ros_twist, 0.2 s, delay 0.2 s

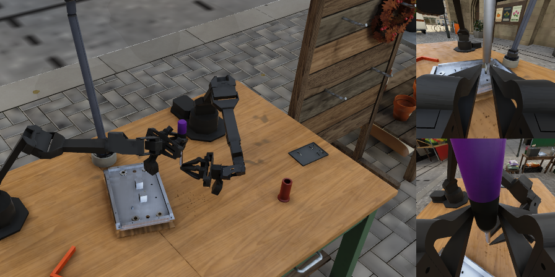R 353 117 1050, -12 93 -35, 99 13 1, 31. L 361 124 919, -70 -71 -9, -71 70 -1, 12. Camera 1455 -764 2194, -58 52 -63, 63 77 7

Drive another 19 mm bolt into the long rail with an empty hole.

right_twist: {linear: {x: -0.004, y: -0.005, z: -0.039}, angular: {x: -0.05, y: 0.03, z: 0.00}}
right_gripper: {position: 0.021}
left_twist: {linear: {x: 0.001, y: 0.003, z: 0.002}, angular: {x: 0.00, y: -0.01, z: -0.01}}
left_gripper: {position: 0.012}
